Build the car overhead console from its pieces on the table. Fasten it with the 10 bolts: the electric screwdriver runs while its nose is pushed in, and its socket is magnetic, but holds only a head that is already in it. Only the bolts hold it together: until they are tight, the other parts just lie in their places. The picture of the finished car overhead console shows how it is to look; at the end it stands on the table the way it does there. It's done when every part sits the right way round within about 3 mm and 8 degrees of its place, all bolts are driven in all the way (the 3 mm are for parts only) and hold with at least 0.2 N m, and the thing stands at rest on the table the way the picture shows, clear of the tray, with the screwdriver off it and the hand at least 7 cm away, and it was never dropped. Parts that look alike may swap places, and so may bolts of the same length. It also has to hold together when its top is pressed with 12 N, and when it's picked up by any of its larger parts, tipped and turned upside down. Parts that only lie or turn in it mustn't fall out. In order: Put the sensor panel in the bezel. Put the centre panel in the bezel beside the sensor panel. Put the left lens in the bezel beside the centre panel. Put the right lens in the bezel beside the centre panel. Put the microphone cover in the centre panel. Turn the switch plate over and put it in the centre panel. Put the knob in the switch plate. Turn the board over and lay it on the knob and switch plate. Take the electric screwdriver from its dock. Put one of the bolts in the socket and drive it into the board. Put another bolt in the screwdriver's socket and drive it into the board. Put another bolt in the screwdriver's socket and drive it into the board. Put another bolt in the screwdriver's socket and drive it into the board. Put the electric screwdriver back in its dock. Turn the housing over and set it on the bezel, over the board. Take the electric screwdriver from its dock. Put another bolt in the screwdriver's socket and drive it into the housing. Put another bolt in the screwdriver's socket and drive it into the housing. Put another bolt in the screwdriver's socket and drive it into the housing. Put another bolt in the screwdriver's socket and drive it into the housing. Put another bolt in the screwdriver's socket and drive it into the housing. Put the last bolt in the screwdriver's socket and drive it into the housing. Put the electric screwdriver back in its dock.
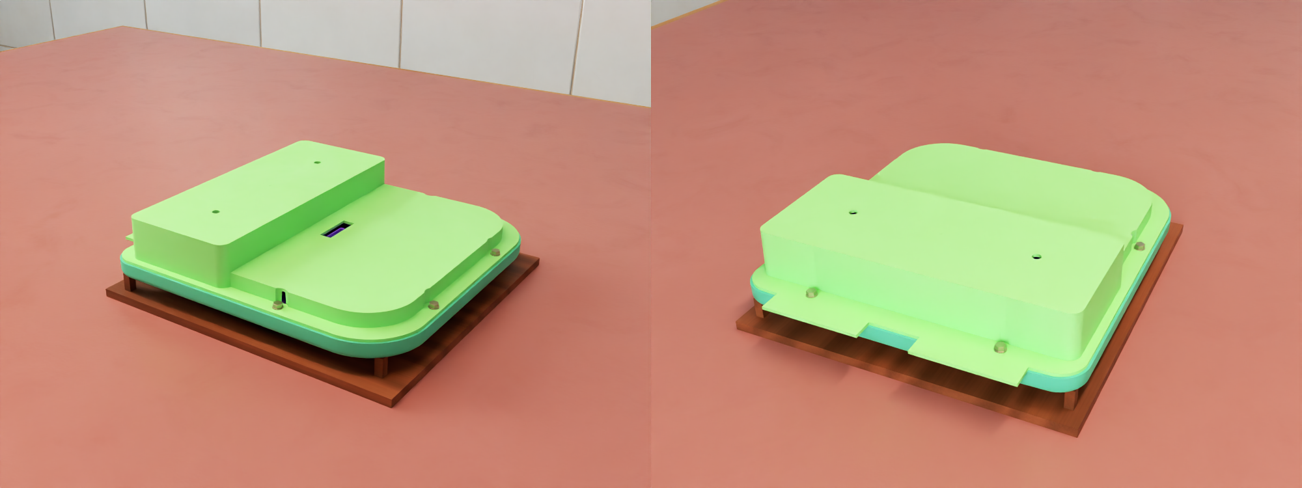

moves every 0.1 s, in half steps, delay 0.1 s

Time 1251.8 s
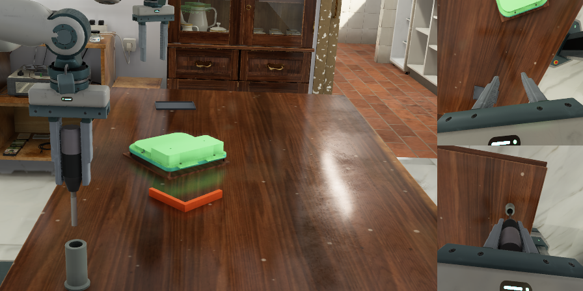C520 R439612508500600502400500498035e356526509 L449608760500600500415499448060e400559828

hold
hold
hold
hold
hold
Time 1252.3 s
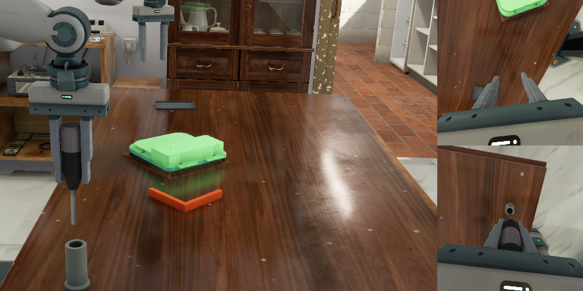C520 R439612509500600501400500498035e356526509 L449608760500600499415499448060e401559828

hold
hold
hold
hold
hold
